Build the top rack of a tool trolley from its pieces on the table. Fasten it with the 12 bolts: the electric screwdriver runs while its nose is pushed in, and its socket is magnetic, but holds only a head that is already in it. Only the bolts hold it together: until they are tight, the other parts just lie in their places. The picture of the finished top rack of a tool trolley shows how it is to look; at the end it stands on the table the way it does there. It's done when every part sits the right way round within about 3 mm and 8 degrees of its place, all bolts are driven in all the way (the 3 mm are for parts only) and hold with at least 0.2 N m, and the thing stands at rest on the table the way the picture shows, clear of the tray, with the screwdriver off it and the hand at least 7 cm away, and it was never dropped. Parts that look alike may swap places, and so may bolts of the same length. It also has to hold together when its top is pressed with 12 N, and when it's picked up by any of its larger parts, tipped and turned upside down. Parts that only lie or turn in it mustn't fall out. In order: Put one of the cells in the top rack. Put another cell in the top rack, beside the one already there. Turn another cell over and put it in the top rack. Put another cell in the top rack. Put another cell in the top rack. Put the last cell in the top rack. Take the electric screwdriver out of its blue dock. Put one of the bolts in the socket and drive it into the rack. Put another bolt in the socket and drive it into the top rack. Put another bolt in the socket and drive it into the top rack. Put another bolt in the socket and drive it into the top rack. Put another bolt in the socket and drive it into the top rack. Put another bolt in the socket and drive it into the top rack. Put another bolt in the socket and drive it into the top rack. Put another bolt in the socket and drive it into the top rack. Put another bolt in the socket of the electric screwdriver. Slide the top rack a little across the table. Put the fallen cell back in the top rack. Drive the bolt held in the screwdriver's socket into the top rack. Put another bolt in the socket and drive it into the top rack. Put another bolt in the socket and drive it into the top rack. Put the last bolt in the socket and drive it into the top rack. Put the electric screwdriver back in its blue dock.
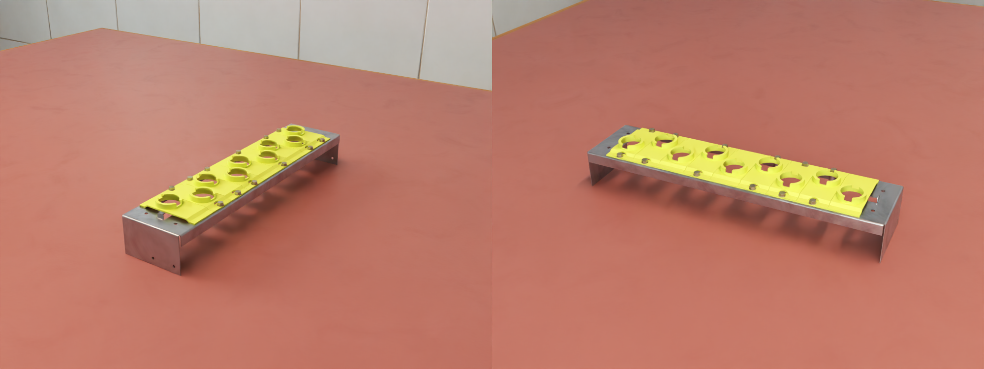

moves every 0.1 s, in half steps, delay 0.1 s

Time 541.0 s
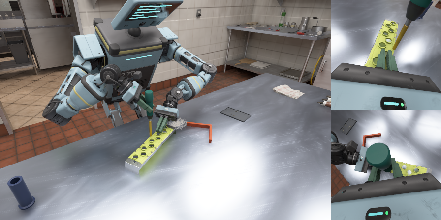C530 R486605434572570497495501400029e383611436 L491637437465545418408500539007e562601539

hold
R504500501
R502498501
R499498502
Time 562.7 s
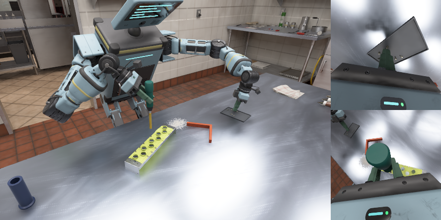C530 R486594433572570497495501400029e387605432 L602649509480598503487500401000e581573573

L504502501
L510500499
L513500499
L510500499500500500514
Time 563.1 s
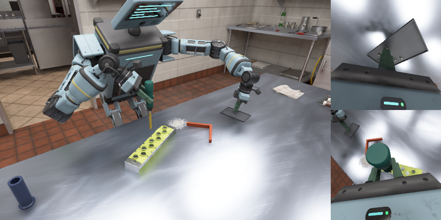C530 R486594433572570497495501400029e387605432 L603650508480598503487500401000e581573572

L504496501500498500509
L496492499
L493488500
L492490502
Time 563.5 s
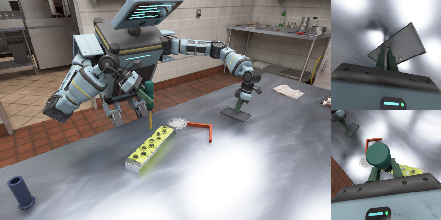C530 R486594433572570497495501400029e387605432 L604649508480598503488500401008e581573572

L494494501
L497498501
hold
hold
hold
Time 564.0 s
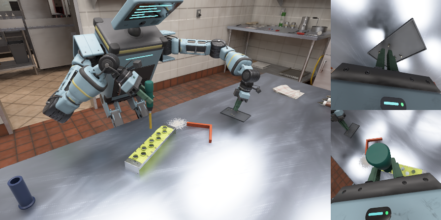C530 R486594433572570497495501400029e387605432 L603647509480598503488500401008e581572573

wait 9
L500502500500504500500
L501506498500512500500
L502510497500512500500
L502514497500510500500
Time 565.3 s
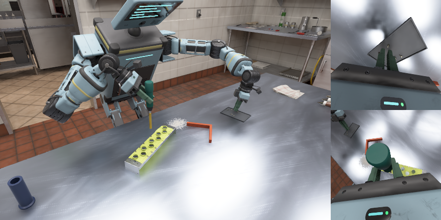C530 R486594433572570497495501400029e387605432 L603648508480598504482500402008e581573572

L503514499
L503510499
hold
hold
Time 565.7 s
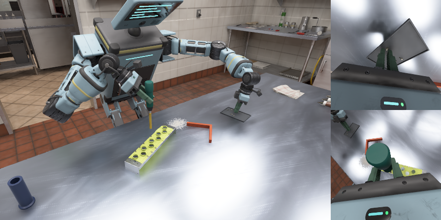C530 R486594433572570497495501400029e387605432 L603651508480598505479500402008e580574571

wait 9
L500502500500500500503
L500502500500500500503
L500502500500500500503
L500502500500500500496
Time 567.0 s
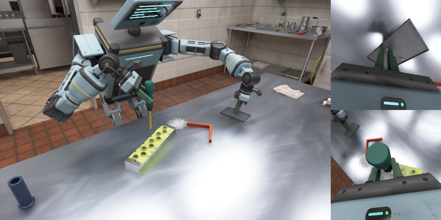C530 R486594433572570497495501400029e387605432 L604651508480598505479500402011e580574571

hold
hold
L500502500500500500495
hold
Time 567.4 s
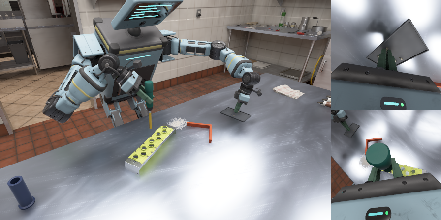C530 R486594433572570497495501400029e387605432 L604651508480598504479500402004e580574571

hold
hold
hold
hold
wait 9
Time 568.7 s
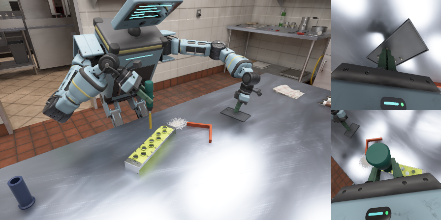C530 R486594433572570497495501400029e387605432 L604651508480598504479500402002e580574571

hold
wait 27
R502500501500506500500 L499496502
R506500502499512502500 L499486502
R509498504501522503500 L495470497497502501500e501482506
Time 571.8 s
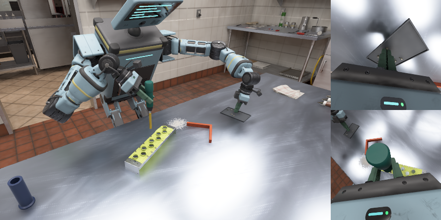C530 R486594433572570496493500400029e387605432 L603650508480598505479500402002e580574571

R514498504501536506500 L488460492494506501500
R520498506501550503500 L471458483489514502500
R524500507500560500500 L449466476481522504500
R522496507498556499500 L429472462472530503500e503490531
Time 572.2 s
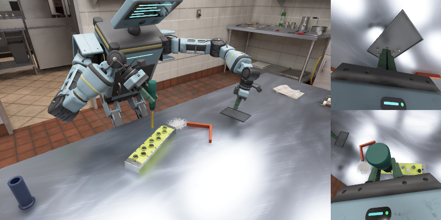C530 R489594434566572478468500405029e395603432 L600643506480598501474496404002e581570574

R516496508498546496500e564488494 L415484455467538502500
R511496505498532496500e539482492 L406488449464540500500e503504521
R506498502499520497500e521480494 L405488448462540499500
R503496499499510497500 L406484447461540498500
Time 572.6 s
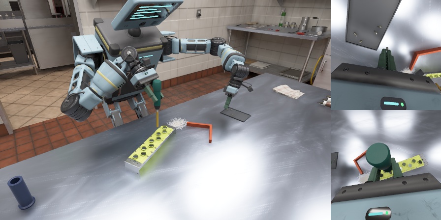C530 R493594435555570455437500423029e408601431 L582639497477596484450474418002e581570579

L404490450460540495500
L405486448460538492500e500508500
R499498502 L406486449461538491500
L405486448460536488500
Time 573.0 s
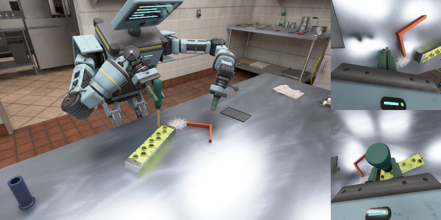C530 R494594435554569452433501425029e408600430 L561636485473589464427456447002e582572580

L404488450458534487500e498508477
L405486451458534484500
L407484452459532482500
L404486450458532479500
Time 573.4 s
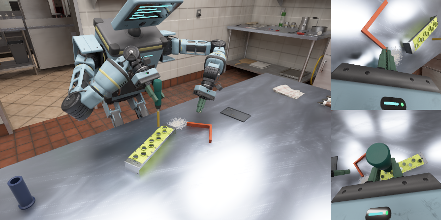C530 R494594435554569452433501425029e409600430 L540633474470578446413455483002e581574575

L400486448456532476500
L399484449455530474500
L402484452456526476500
L410486452461522476500
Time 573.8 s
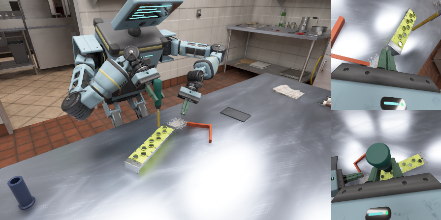C530 R494594435554569452433501425029e409600430 L518629463467564430406471518002e579580564

L417492452463518476500
L431504452470514480500
L447520453480508487500
L463528454488504492500
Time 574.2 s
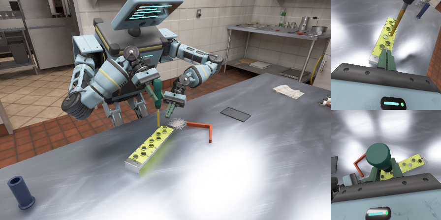C530 R494594435554569452433501425029e409600430 L500628452465549420407495537002e572592551

L477532456
L483528460
L486520467
L491514474
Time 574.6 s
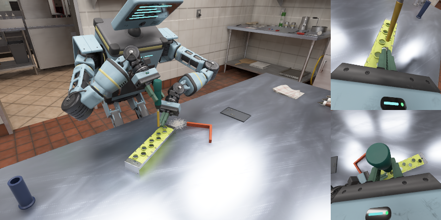C530 R494594435554569452433501425029e409600430 L493634442465546418408500539002e565599543

L493512481
L496510488
L499508494
L500506500
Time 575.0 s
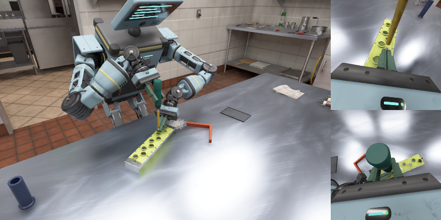C530 R494594435554569452433501425029e409600430 L492637438466546418408500539002e562600539

L500508500
hold
hold
hold
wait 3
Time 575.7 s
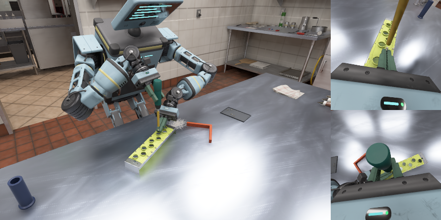C530 R494594435554569452433501425029e408600430 L491637438465545418408500539002e562601539

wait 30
R500502500e497492498
R500506500
R500510500e489490495
R500516500e484488494
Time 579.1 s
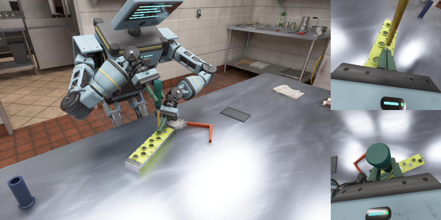C530 R494595435554569452433501425029e408599430 L491637438465545418408500539002e562601539

R498512499
R497508501
hold
R500500500
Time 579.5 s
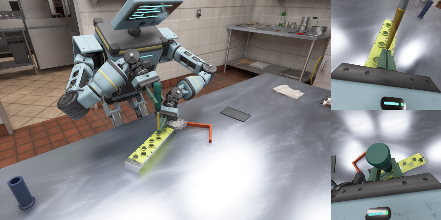C530 R493597435554569452433501425029e405598429 L491637438465545418408500539002e562601539

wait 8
R500500500
R500502500
hold
R499502497
hold
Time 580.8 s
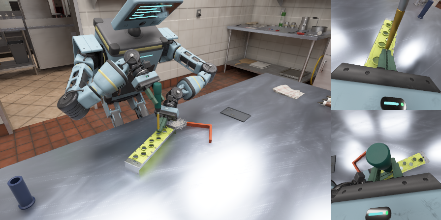C530 R494598435554569452433501425029e405598429 L491637438465545418408500539002e562601539

R501502498
hold
R502502501
R499500502
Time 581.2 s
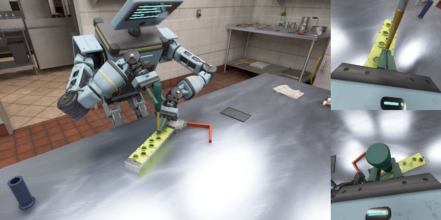C530 R494598435554569452433501425029e405598429 L491637438465545418408500539002e562601539

hold
R497500498
R498500496
R501500496
